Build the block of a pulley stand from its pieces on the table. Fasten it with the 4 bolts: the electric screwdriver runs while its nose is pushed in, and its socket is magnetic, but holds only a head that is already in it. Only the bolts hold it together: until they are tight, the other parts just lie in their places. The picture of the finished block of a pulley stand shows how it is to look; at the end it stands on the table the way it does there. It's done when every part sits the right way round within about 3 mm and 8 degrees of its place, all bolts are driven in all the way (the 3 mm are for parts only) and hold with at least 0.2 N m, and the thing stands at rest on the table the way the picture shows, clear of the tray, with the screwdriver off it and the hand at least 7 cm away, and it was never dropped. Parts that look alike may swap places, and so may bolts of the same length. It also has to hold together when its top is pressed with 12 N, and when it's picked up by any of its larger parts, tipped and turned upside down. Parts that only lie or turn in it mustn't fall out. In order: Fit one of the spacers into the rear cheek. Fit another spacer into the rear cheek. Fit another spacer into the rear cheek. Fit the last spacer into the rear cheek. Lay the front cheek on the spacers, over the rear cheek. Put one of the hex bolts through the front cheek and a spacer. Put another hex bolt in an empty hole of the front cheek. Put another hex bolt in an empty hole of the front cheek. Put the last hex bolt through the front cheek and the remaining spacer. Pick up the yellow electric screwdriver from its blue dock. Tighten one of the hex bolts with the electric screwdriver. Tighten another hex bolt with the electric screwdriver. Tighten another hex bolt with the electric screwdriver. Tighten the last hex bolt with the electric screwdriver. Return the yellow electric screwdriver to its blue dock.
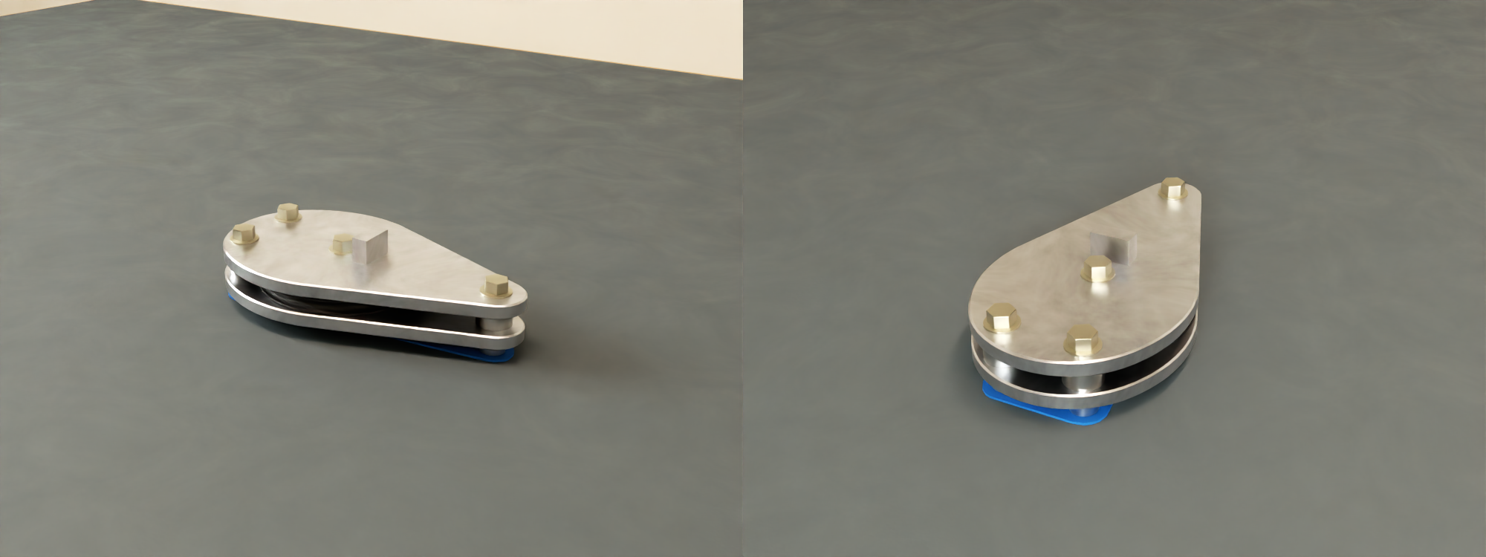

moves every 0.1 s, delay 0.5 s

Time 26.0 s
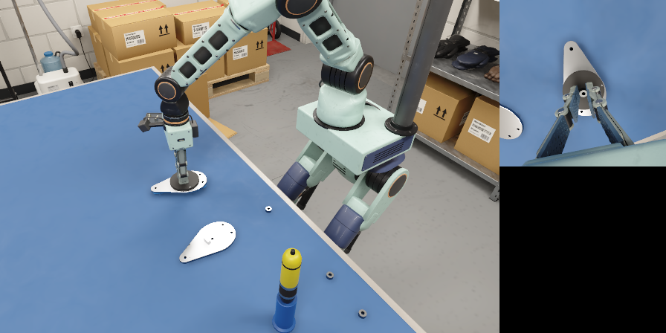C540 R454676455498600499470500595016e521549444

R491500497502500496500
R496500499
hold
hold
hold
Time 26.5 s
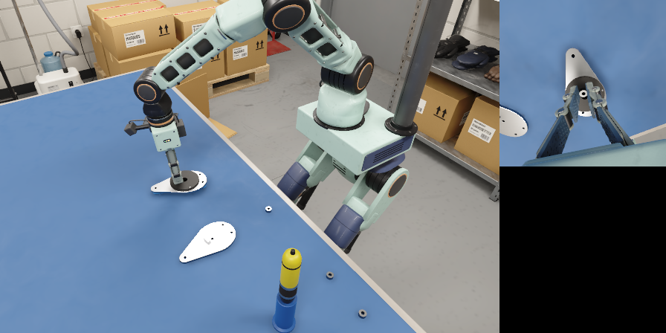C540 R449674454510599503470501595016e515555442

hold
R500501500
R500503501
R499503501
R499502500
R500500500
hold
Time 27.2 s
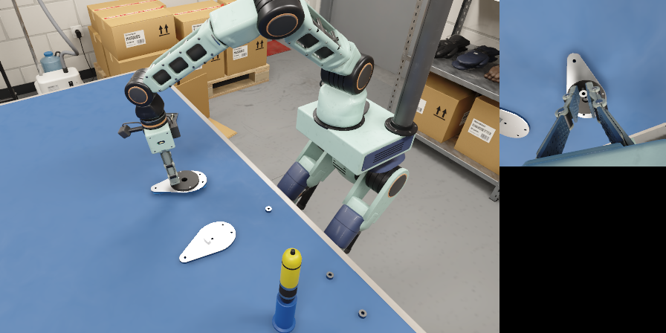C540 R447675453512599504470500595016e512558441

hold
hold
hold
hold
hold
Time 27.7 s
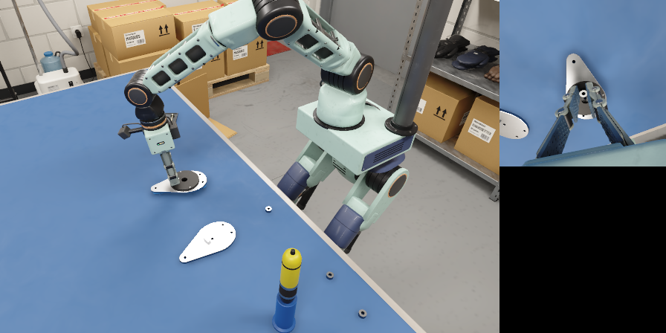C540 R447675454513599504470500595016e512559441

R499501500
R499502500500500500515
R499502500500500500504
hold
hold
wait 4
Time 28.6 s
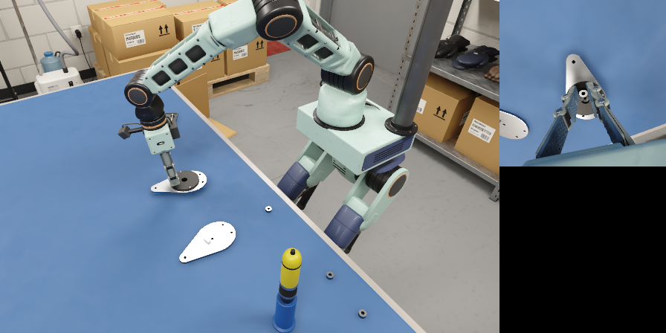C540 R447675454513599504470500595022e512559441

hold
R500502500500500500491
hold
hold
hold
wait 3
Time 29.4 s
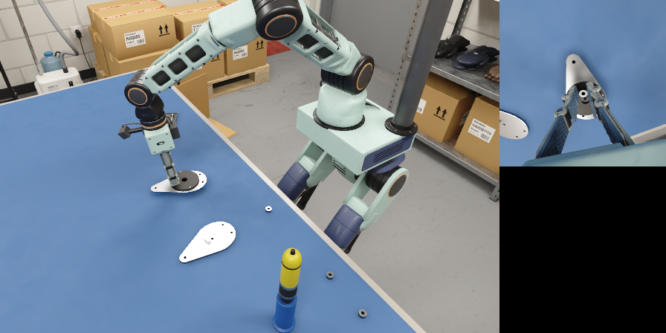C540 R447675454512599504470500595016e512559442

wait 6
R501499501499500503500
R504495501497500508500
R508494502496500512500
R512495503495501515500
R513497504495501514500
R512498504496500512500
R508499502498500508500
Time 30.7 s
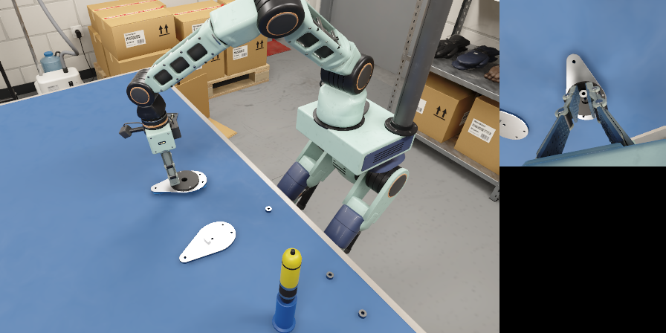C540 R447675454509600503470500595016e513558442

R504499501499500503500
hold
hold
hold
hold
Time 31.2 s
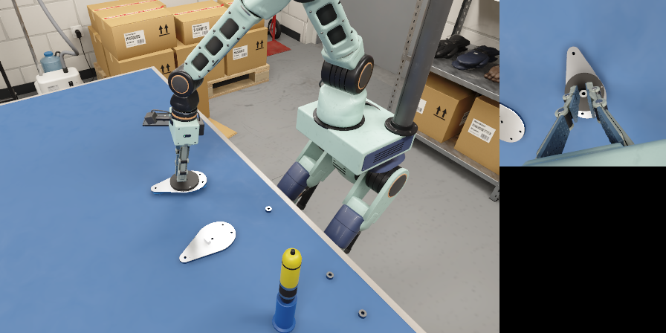C540 R454673455485599495470500595016e525543449

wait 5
R500502500
R499504500
R499505500
R500504500
R500502501
R500502501
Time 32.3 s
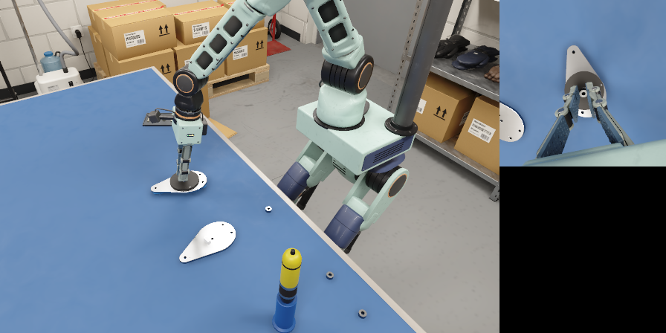C540 R454673455484598494470501595016e526542451

hold
R500502500501500498500
R500502500502500496500
R500502500502500493500
R500503500503500492500
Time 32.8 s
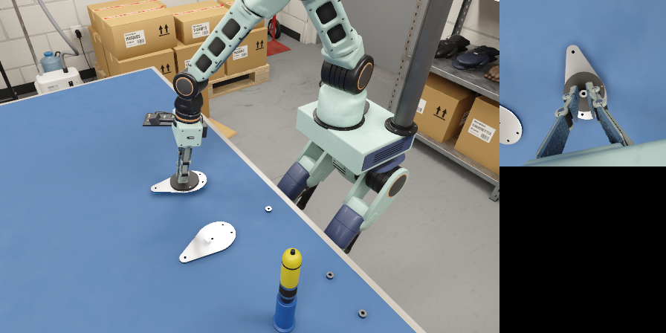C540 R454675455484598494470500595016e525542451

R498502499503500492500
R498502499503500492500
R498502500502500494500
R498502500501500496500
hold
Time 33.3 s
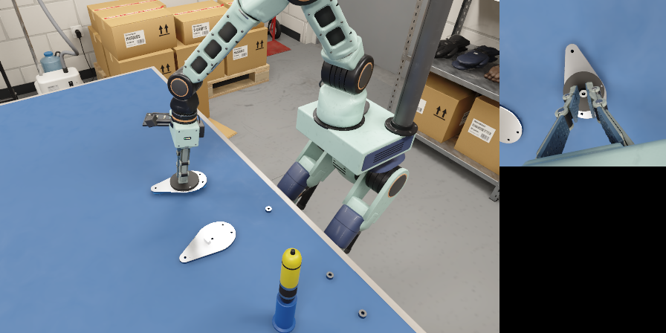C540 R454675455490599496470500595016e523545448

hold
hold
hold
hold
hold
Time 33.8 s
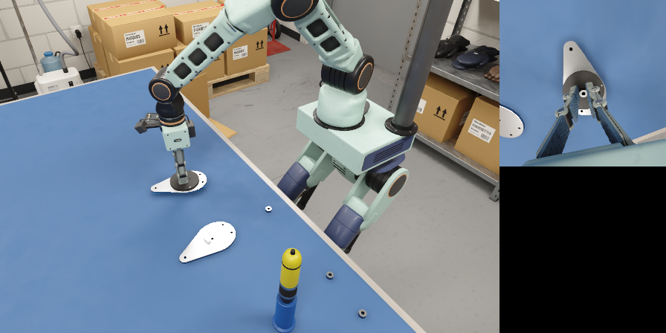C540 R453676455503600500470501595016e518551444

R498501500
hold
hold
R499502501
hold
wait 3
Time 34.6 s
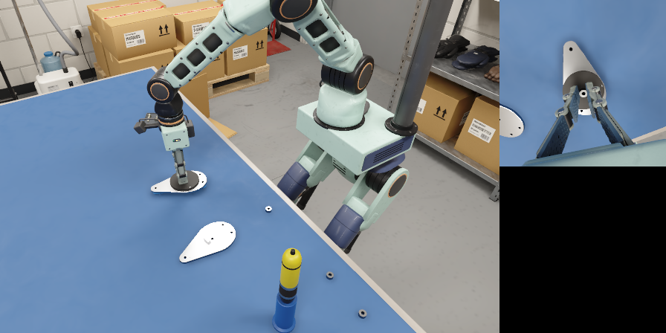C540 R453676455504600500470501595016e518551444

hold
hold
R498501500
hold
hold
R499502500
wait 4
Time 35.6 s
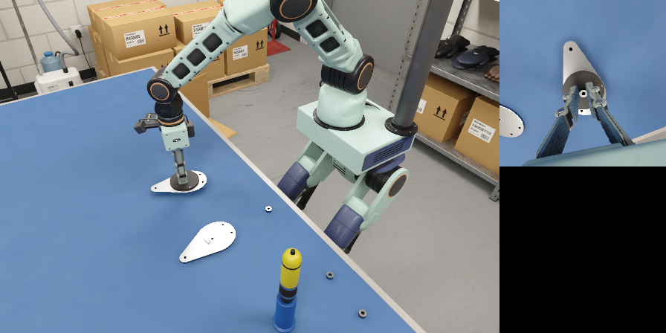C540 R453676455503600500470501595016e518551444

hold
R498500500501500499500
R496496499501500498500
R492495498502500497500e495509494
R486496496502500496500
R487498495502500495500
R490499497501500496500
R494499498
hold
R500500499500500500500
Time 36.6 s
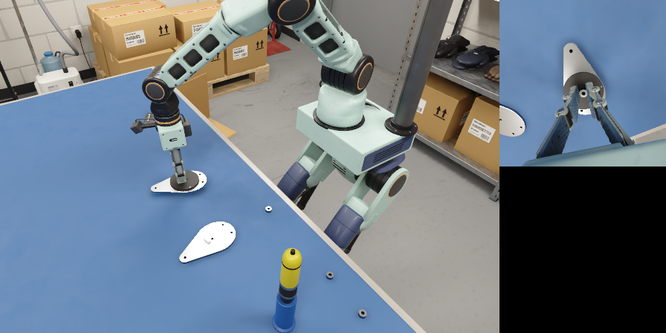C540 R452674455506600502470500596016e517553443

R500500500
hold
hold
R500502501
R500504501
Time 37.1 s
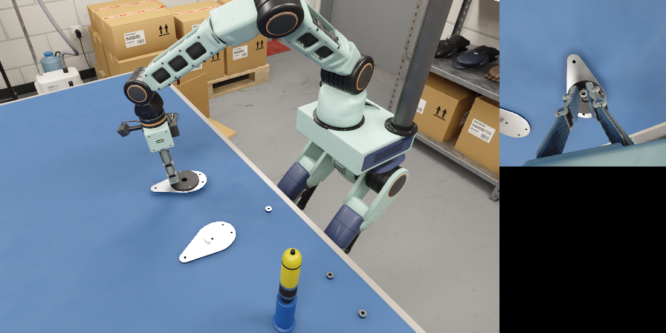C540 R447674453512599504470500595016e512558442

R500504501
R500503500
R500502500
R500502500
R500500500
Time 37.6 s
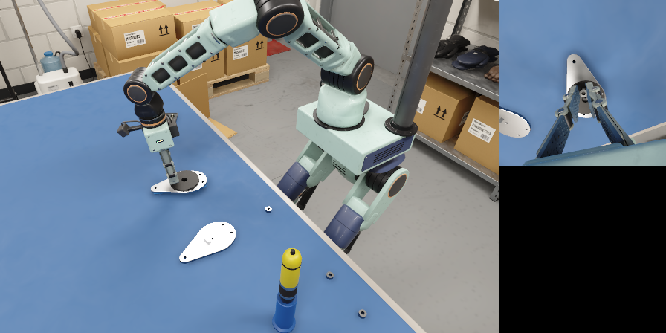C540 R447674454512599504470500595016e512558442

hold
hold
hold
hold
hold
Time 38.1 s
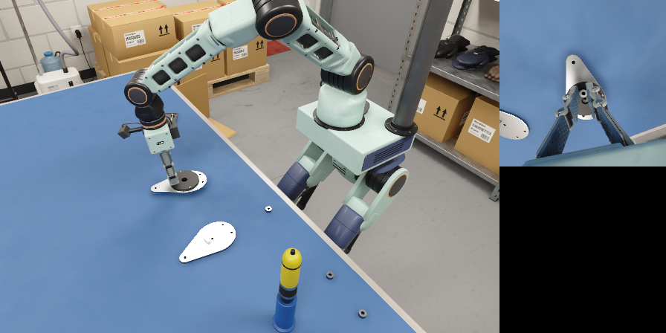C540 R447675454512599504470500595016e512559442

hold
R500501500
R500502500500500500515
R500501500500500500504
R500501500
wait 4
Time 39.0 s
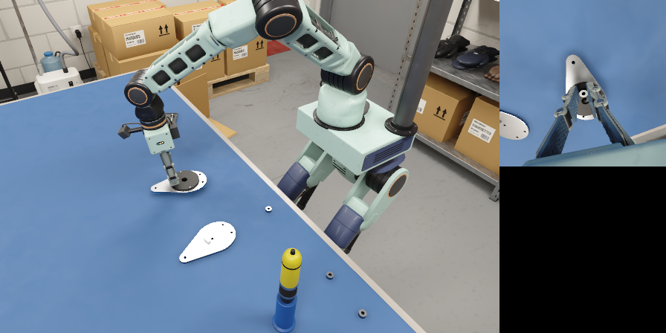C540 R447675454512599504470500595024e512559442

hold
hold
R500501500500500500492
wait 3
R500501500500500500495
hold
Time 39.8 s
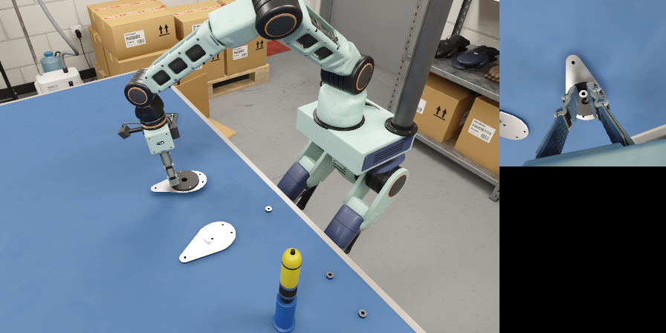C540 R447675454512599504470500595020e512559442

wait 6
R500500500500500501500
R502497501498500505500
R505494502496500510500
R510494503495500514500
R514496503495500515500
R514498504496500514500
R511498503497500511500
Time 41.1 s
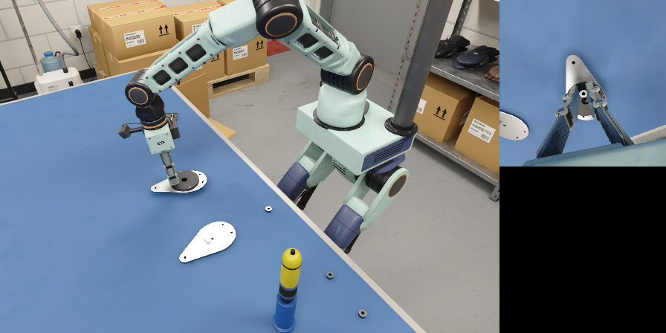C540 R447675454511599503470500595016e512558442

R506499502
hold
hold
hold
hold
